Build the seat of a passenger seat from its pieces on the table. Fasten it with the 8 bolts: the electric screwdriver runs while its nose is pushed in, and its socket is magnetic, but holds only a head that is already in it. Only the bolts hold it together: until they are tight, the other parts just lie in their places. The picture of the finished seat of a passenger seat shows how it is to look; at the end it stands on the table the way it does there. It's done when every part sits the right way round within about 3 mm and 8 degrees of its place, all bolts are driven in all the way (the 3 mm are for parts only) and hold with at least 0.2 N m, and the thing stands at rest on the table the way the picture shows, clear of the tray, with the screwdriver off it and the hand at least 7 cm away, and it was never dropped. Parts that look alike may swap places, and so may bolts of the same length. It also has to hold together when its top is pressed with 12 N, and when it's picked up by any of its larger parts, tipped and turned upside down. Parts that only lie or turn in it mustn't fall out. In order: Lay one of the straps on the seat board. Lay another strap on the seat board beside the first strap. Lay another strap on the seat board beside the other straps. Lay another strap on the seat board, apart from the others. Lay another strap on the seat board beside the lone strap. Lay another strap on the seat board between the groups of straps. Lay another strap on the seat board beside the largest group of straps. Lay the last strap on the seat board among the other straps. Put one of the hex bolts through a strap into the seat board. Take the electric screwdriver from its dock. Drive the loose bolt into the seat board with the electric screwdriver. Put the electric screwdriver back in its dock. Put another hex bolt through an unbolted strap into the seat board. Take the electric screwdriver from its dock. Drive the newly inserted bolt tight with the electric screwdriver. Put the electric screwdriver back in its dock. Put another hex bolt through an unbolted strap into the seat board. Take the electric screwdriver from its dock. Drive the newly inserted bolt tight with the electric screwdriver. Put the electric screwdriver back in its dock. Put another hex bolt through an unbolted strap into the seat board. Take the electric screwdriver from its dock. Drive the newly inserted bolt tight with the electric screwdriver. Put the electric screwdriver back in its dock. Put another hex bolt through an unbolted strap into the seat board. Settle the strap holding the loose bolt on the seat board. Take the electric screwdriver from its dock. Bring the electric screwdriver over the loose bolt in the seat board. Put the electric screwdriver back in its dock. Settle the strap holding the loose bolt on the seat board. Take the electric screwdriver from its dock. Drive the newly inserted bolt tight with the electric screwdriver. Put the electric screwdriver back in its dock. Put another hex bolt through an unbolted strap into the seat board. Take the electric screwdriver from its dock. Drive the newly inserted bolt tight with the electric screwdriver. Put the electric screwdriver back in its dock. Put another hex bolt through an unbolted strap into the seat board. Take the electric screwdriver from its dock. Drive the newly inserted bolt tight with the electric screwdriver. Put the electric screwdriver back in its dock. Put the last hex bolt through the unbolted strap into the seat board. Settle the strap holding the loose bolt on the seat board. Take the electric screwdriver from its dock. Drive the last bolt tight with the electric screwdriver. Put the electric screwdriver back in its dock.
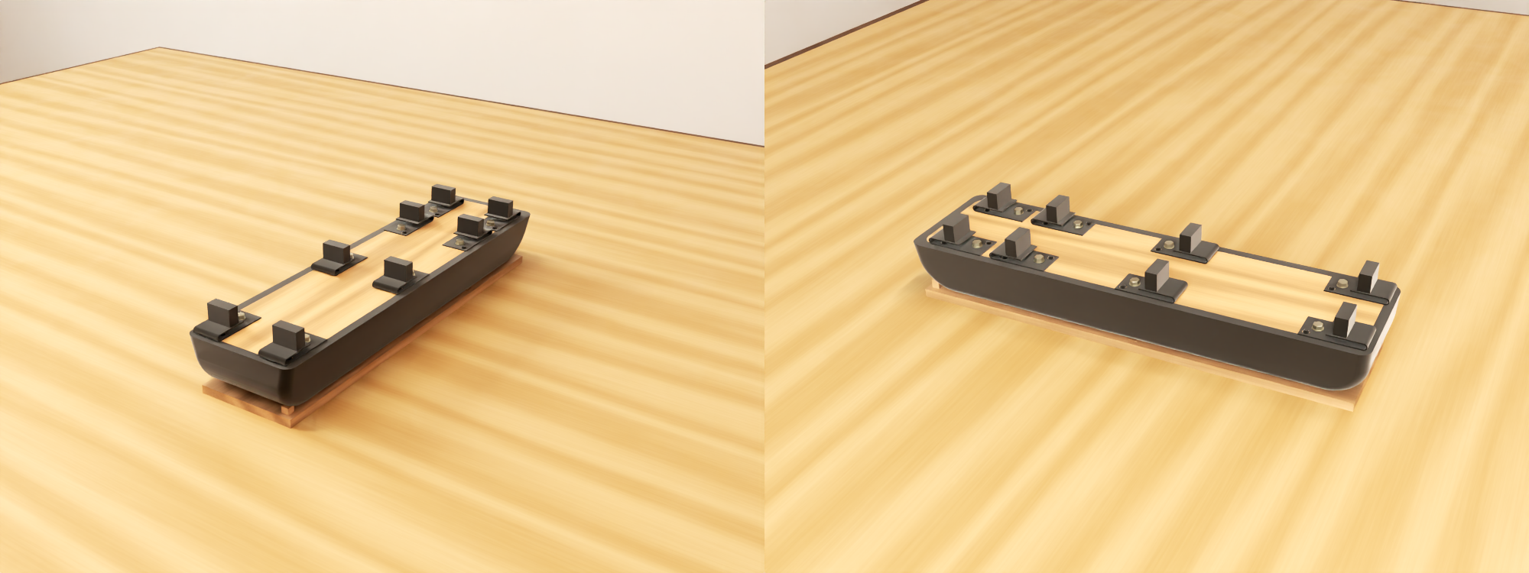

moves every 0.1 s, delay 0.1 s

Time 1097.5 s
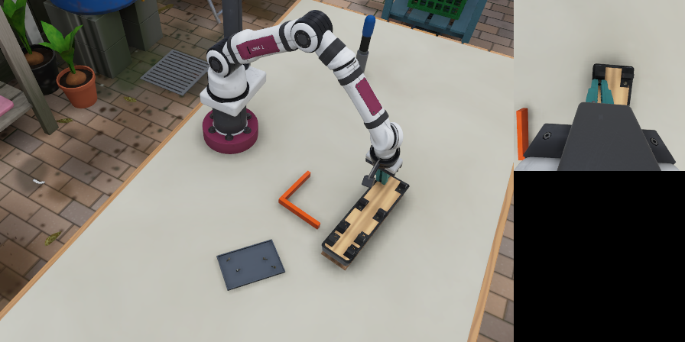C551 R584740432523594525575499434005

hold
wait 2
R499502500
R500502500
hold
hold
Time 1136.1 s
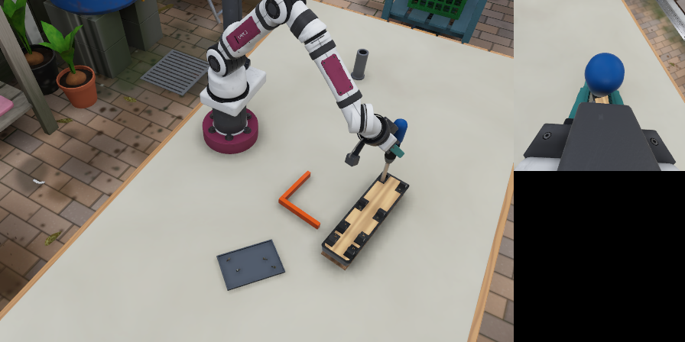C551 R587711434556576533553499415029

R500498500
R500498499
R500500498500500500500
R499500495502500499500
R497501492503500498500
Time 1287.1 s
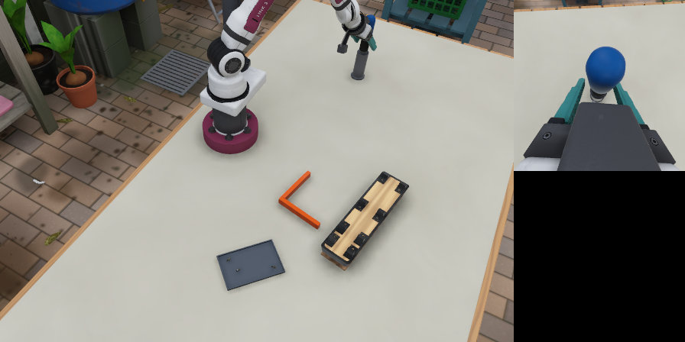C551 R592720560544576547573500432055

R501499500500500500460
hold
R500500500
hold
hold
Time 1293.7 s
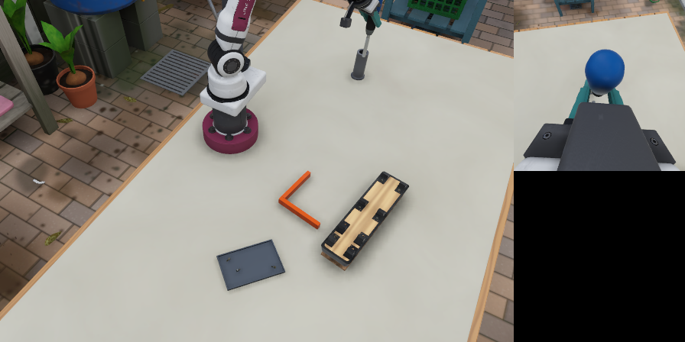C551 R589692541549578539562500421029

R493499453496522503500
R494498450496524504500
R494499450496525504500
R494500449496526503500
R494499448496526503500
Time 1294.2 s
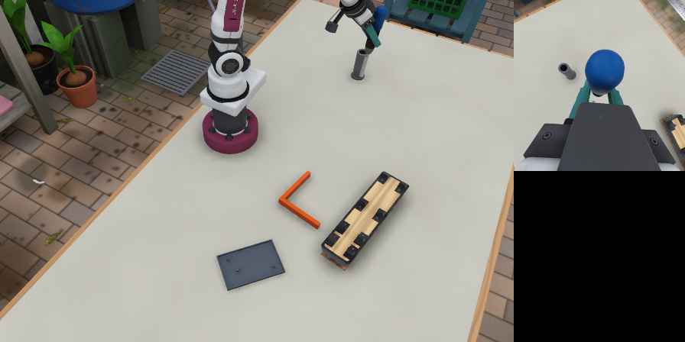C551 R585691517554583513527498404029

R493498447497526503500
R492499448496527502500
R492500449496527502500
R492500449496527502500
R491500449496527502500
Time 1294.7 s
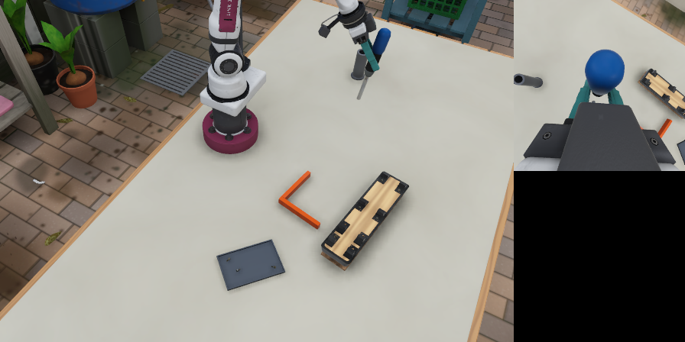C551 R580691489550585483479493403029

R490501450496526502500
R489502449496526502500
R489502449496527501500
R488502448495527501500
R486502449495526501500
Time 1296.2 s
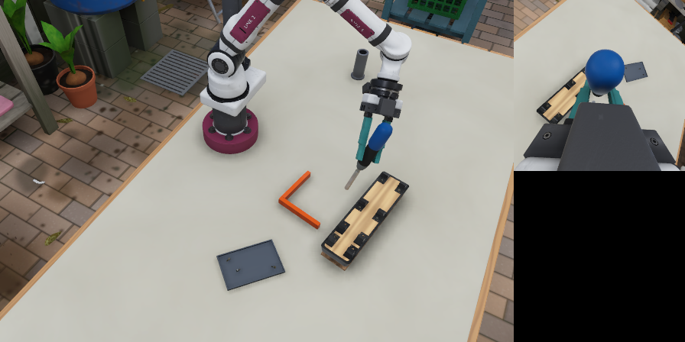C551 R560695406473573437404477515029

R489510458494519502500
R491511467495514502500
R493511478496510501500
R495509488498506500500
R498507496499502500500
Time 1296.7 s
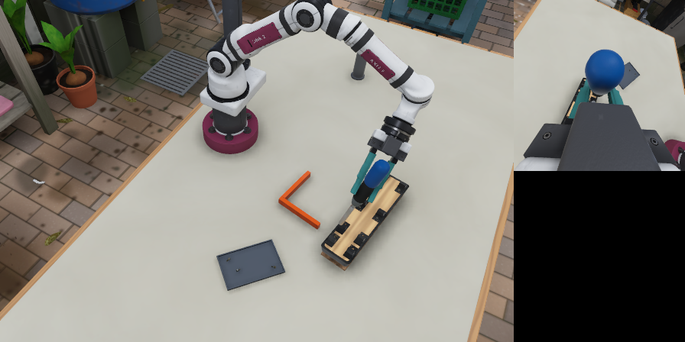C551 R554701388453567442413478544029

R500504499
hold
hold
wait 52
R500501500
R500503501
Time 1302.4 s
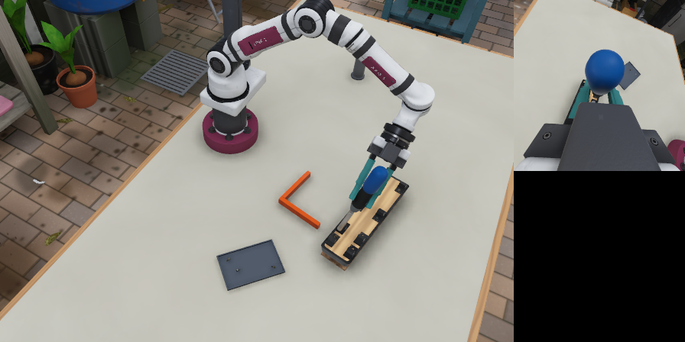C551 R554703388453566442413478544029

R500504501
R500505501
R500505500
R500505499
R499505499
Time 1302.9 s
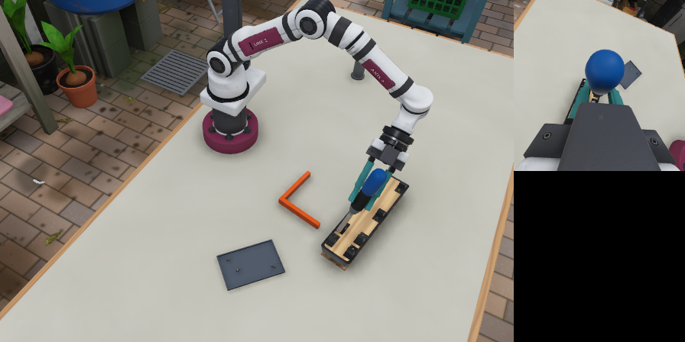C551 R554705388453566442413478544029

R499505500
R500504500
R500503500
R500502500
R500502500
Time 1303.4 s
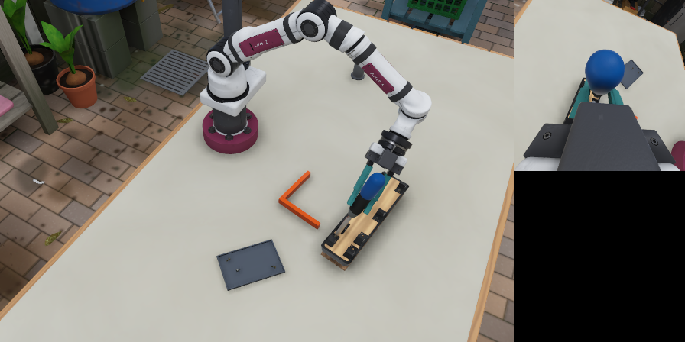C551 R554708388453566442413478544029

R499502500
R499502500
R500501500
R500501500
R500502500
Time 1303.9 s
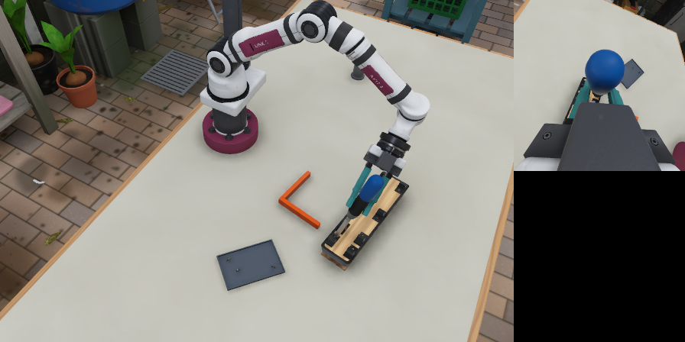C551 R554709388453566442413478544029

R499502500
R499503500
R499503500
R499503500
hold
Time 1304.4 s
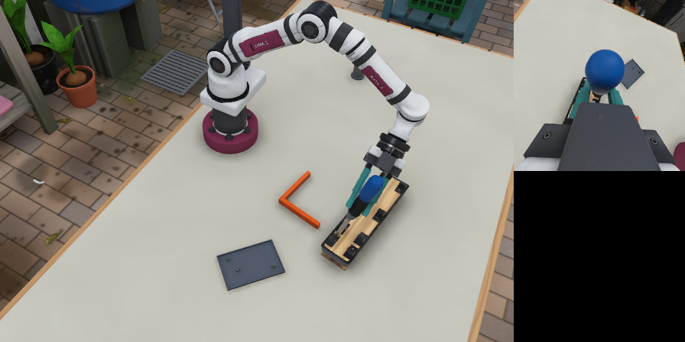C551 R554710388453566441413478544029

hold
hold
R499503501
hold
hold
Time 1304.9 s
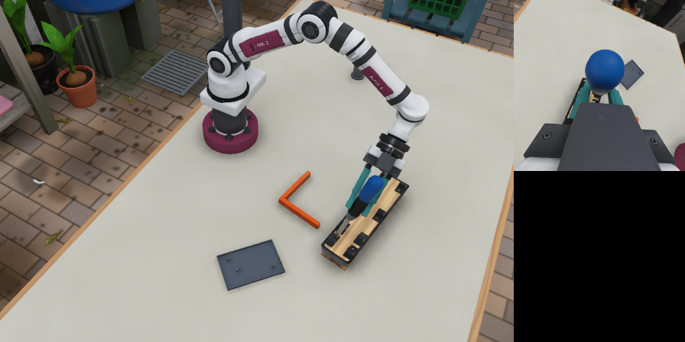C551 R553710387453565441413478544029

hold
R498502501
R497502501
R495501500502501498500
R495501500502501497500
R494501501502500497500
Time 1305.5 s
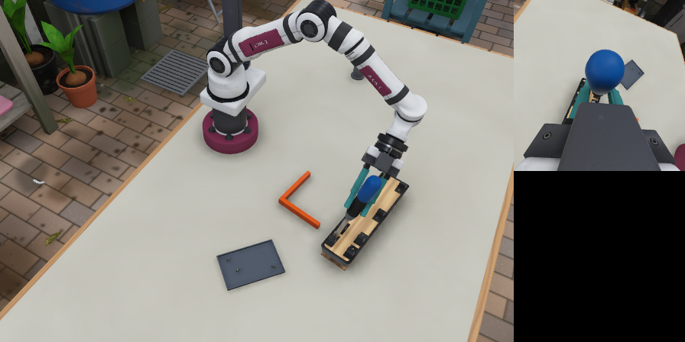C551 R552709387454567441413480545029

R494501501501500497500
R493501501501501497500
R493502502502501497500
R493502502502501497500
R493502502502501497500
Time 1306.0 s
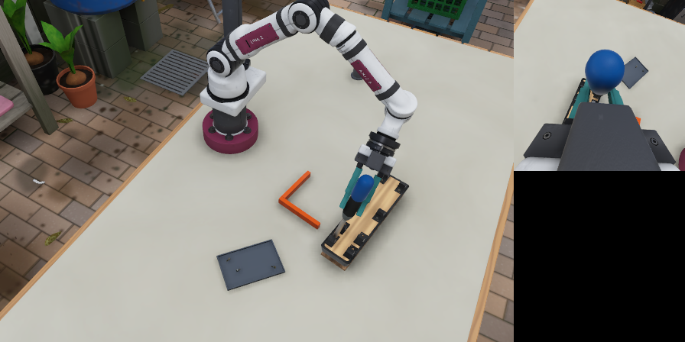C551 R549709387461570441411488544029

R493502501502501497500
R493502501502501497500
R493502500502501497500
R494502500502501496500
R495502501502500496500
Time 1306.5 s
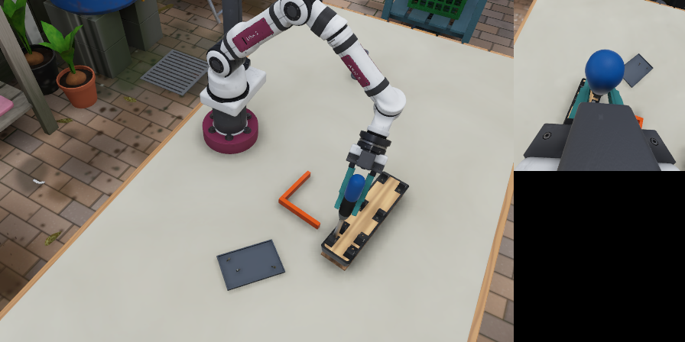C551 R547709387467574442411496545029

R496502501502500495500
R497503501
R499503501502501498500
hold
R500503501501500499500
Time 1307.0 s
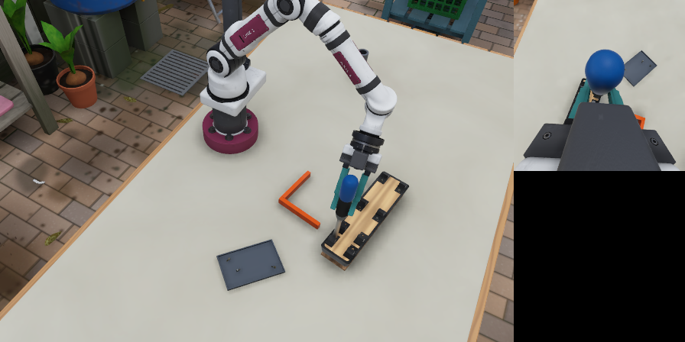C551 R545709387470576442411499545029

R500504501
hold
hold
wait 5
R501504501
hold
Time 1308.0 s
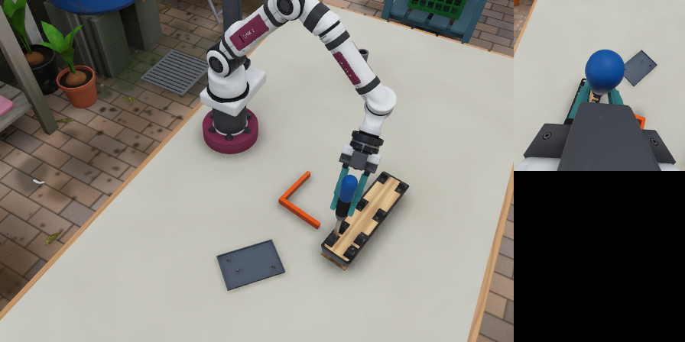C551 R545710387470575442411499545029

hold
hold
R500504500
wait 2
R500505501
hold
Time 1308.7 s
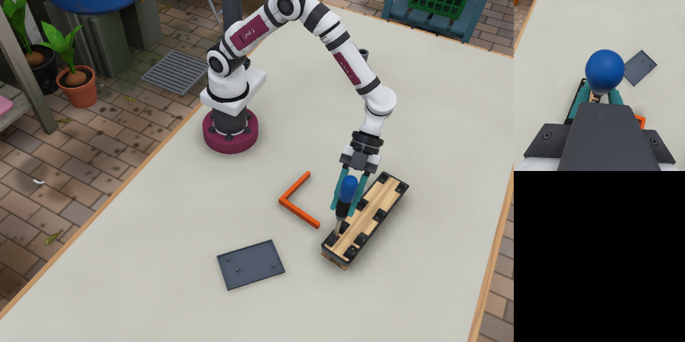C551 R545710387470576442411499545029

hold
hold
hold
hold
hold
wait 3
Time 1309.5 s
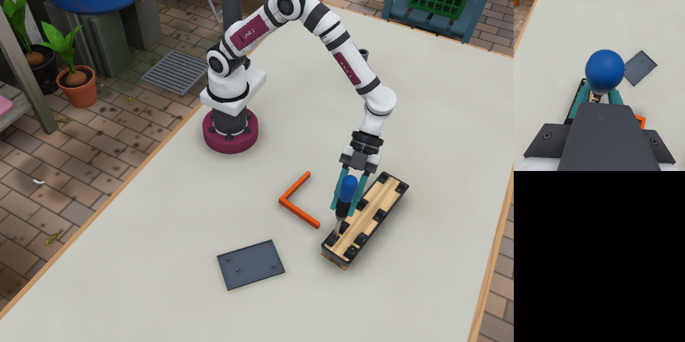C551 R545710387470575441411500545029

hold
hold
hold
hold
hold
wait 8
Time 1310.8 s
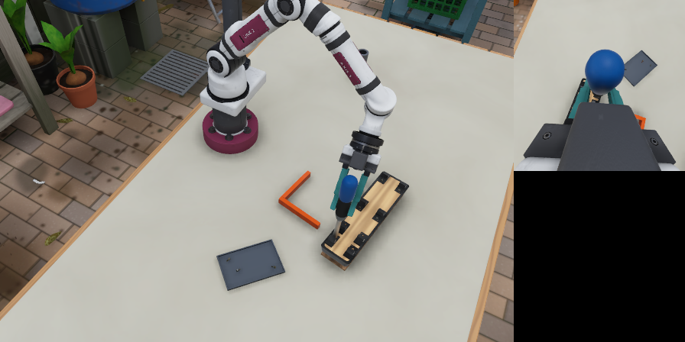C551 R545710387470575441411500545029

hold
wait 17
R500504500
R500502500
R500501500
R500500501
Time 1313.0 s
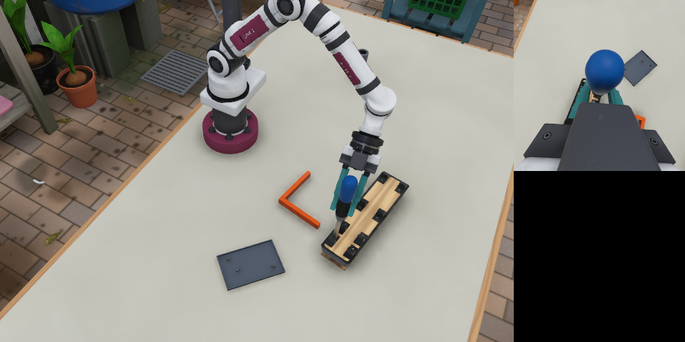C551 R545709387470576442411499545029

R500500501
R501500500
R501500500
R501500500
R501500501
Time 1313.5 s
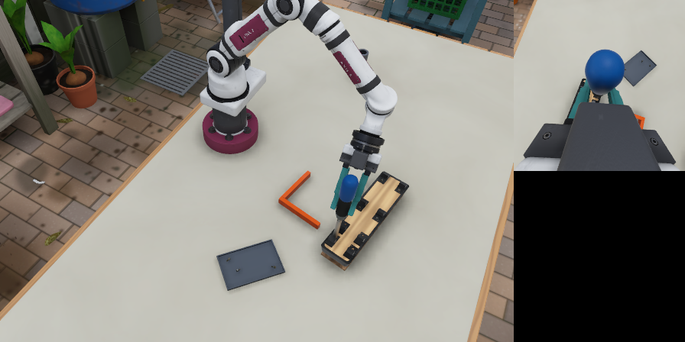C551 R545709387470576442411499545029

hold
R500499501
R500498500
R500498500
R500498500
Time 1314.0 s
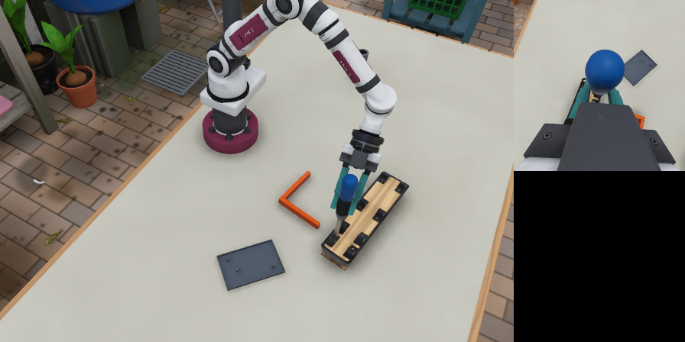C551 R545708387471577443411500545029

hold
R500498501
R500497501
R500497500
hold
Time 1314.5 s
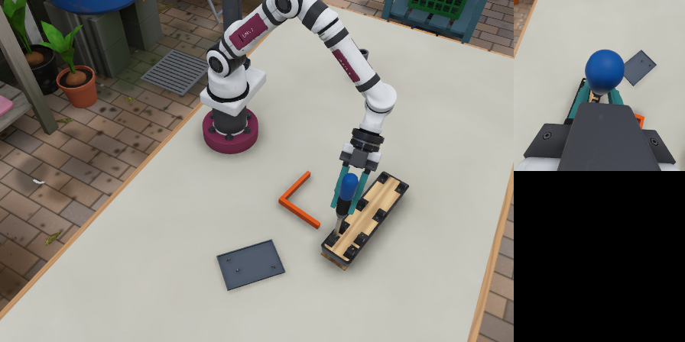C551 R545708387471577443411500545029

hold
R500499500
hold
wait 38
R500496500
R500492500
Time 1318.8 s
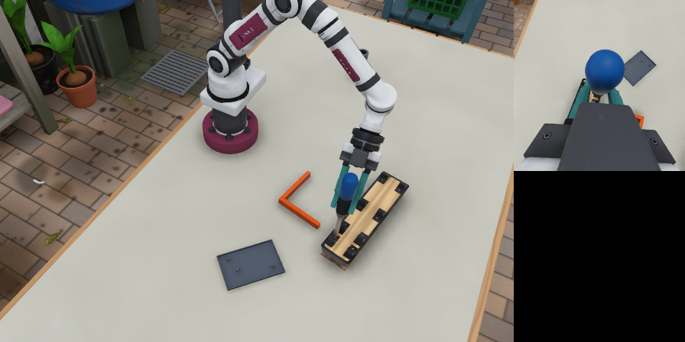C551 R545707387471577443411500545029

R496488494502500498500
R490486485505500496500
R487489481508500494500
R488495484510500492500
R493500490509500492500
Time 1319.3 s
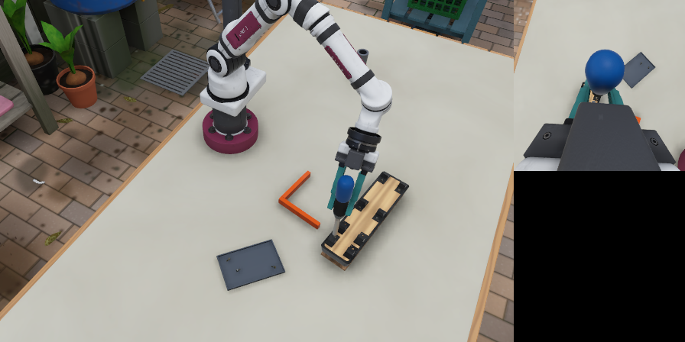C551 R541702381477584451411502545029

R496502495507500494500
R498502499504500497500
R500500500502500499500
hold
hold
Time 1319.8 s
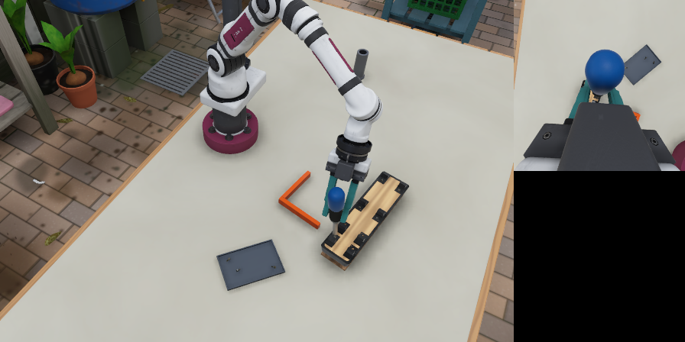C551 R539703379484590459411505545029

R500499500
hold
R500499500500500499500
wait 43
R500501501
R500503501
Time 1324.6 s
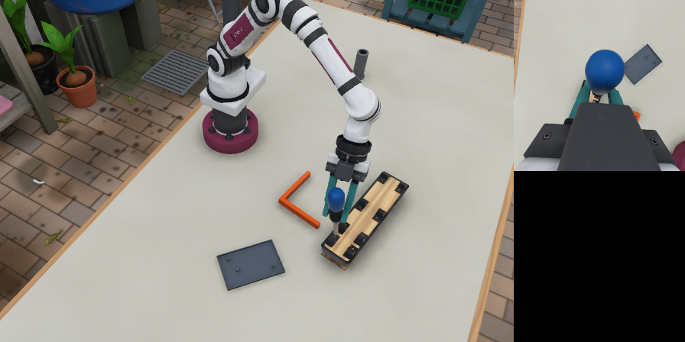C551 R539703379485590459411505545029

R501504501
R501504502
R501504502
R500504501
R500505501
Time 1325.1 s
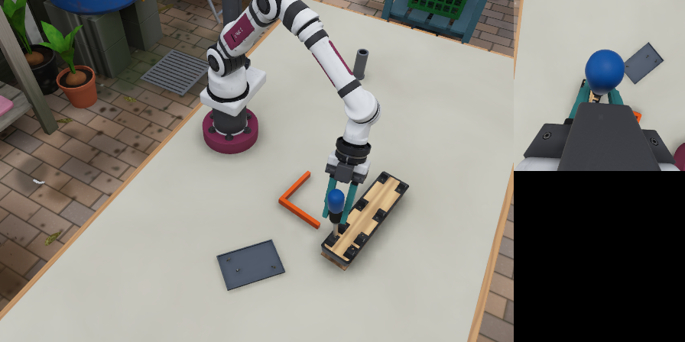C551 R540706380485590459411505545029

R500505501
R501505502
R500504502
R500503501
R500502500
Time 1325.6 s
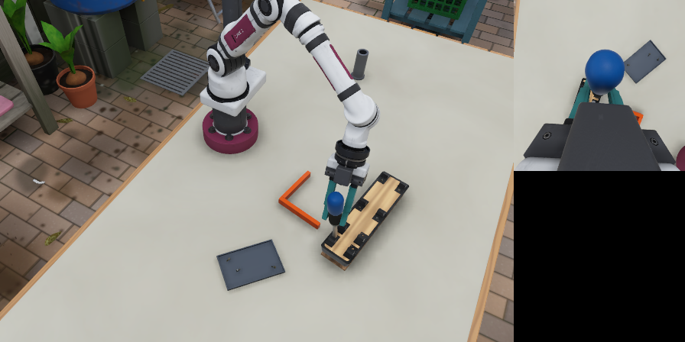C551 R540709380485590459411505545029

R500502500
R500502501
R500502501
R500502500
R500502500
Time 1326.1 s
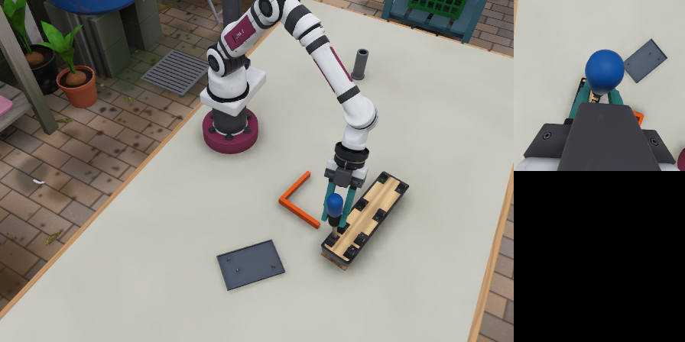C551 R540710381485590459411505545029

R500503500
R501504501
hold
R501503501
R500503501
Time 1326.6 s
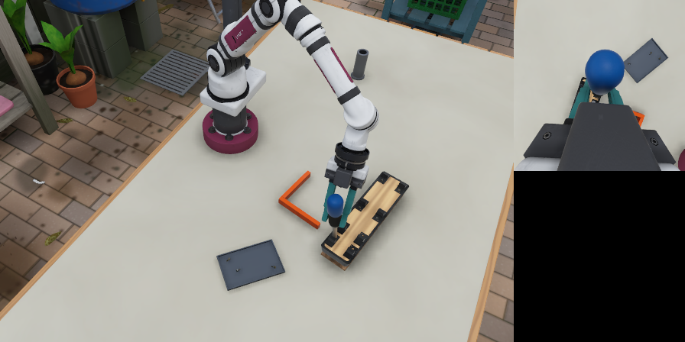C551 R540711381485590459411505545029

hold
hold
R501502500
hold
hold
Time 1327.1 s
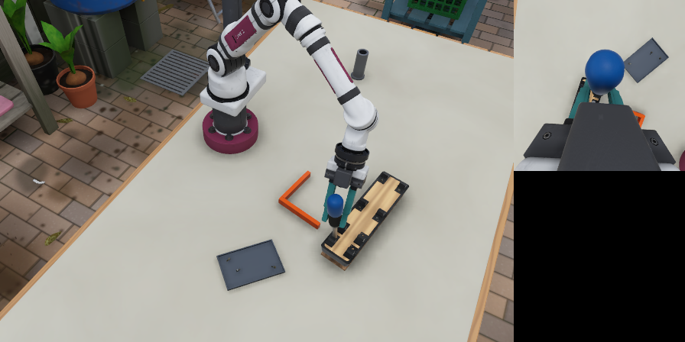C551 R540711381484590459411505545029

hold
hold
R501502502
R502501504500500501500
R503501505499500501500
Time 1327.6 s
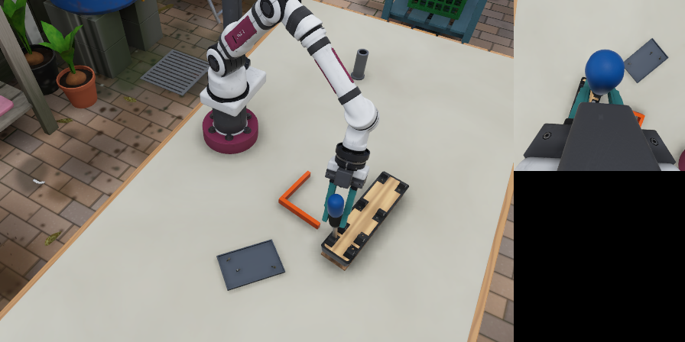C551 R541711381484589458411505545029

R504501505499500501500
R504501506500500501500
R503502506499501501500
R504501505499501501500
R504501505500500501500
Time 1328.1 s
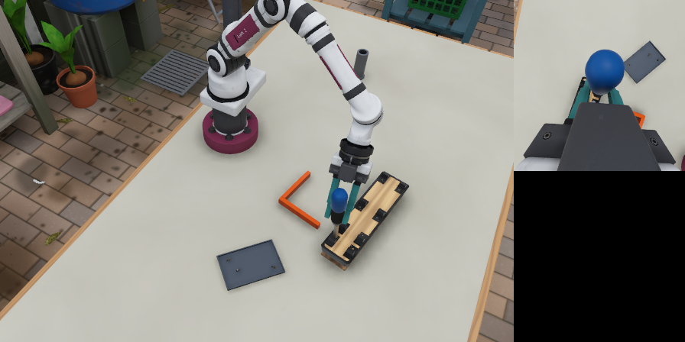C551 R542711383480586453411504545029

R504501505500500501500
R504501505499500501500
R504501505499500501500
R504501505498500501500
R504502505498500501500
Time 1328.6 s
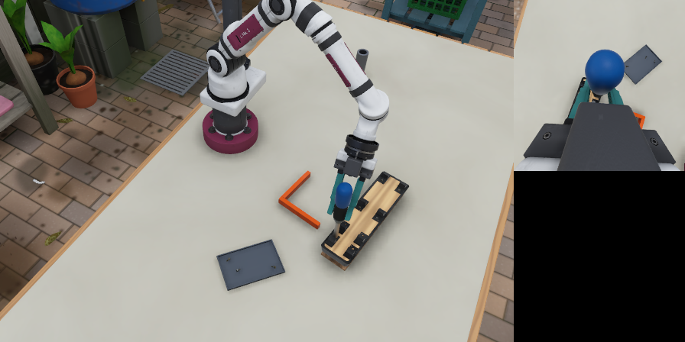C551 R544710385475582448411501545029

R504502505498500502500
R503502505498500502500
R502501503498500502500
R501502502499500501500
R500502500499500500500
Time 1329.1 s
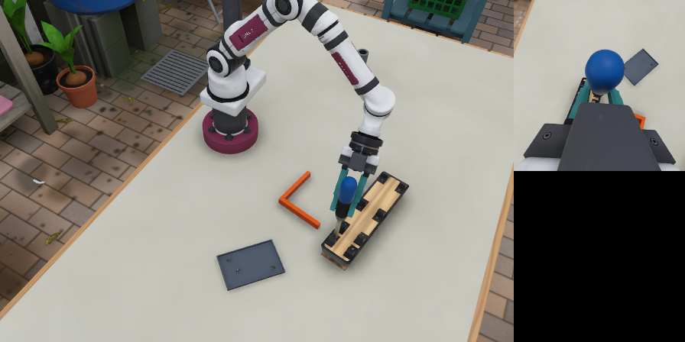C551 R545710387471577443410499545029

R500502500
R500502500
hold
hold
R500503499
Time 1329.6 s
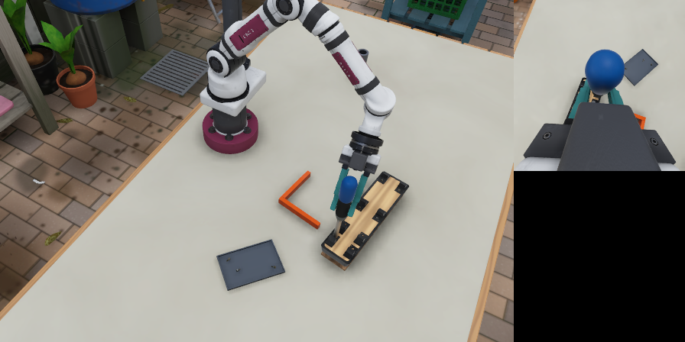C551 R545710387471577443410500544029

hold
hold
R500502500500500500500
R500503500
hold
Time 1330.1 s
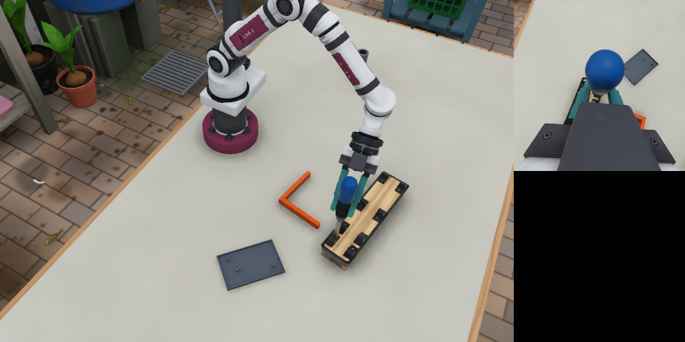C551 R545710387471577443410499544029

hold
hold
R500503500
hold
hold
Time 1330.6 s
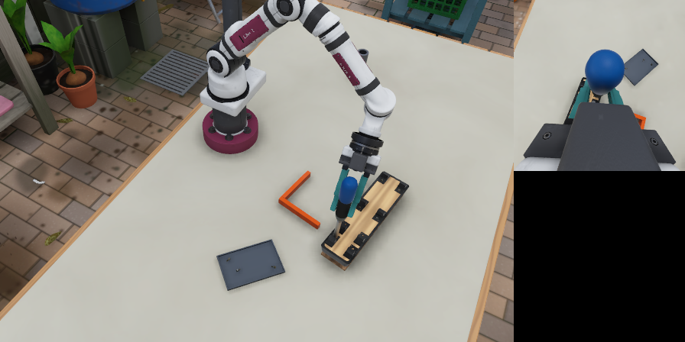C551 R545711387471577443410499544029

R499502500
R499503500
hold
hold
hold
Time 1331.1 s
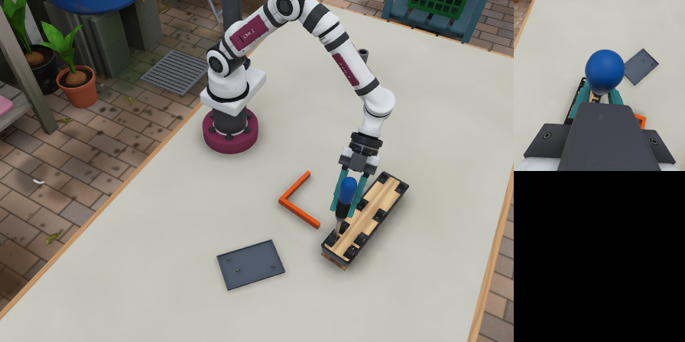C551 R545711387472577442410500544029

R499503500
hold
hold
hold
hold
